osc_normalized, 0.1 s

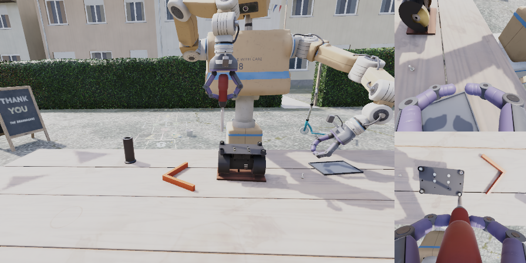R 437 -135 265, 0 -1 -100, 0 -100 1, 23, tips 0 -21 130, 0 19 130. L 390 209 55, -20 -70 -69, -98 14 14, 12, tips 0 15 130, 0 -14 130. Base. Camera 1160 -161 366, -96 -8 -28, -8 100 -2

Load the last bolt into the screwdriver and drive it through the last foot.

[0.000, 0.000, 0.000, 0.000, 0.000, 0.000, 0.87, 0.000, 0.000, 0.000, 0.000, 0.000, 0.000, 0.000, 0.000, 0.000, 0.000, 0.000, 0.000, 0.80, 0.000, 0.000, 0.000, 0.000, 0.000, 0.000, 0.000, 0.000, -0.001]
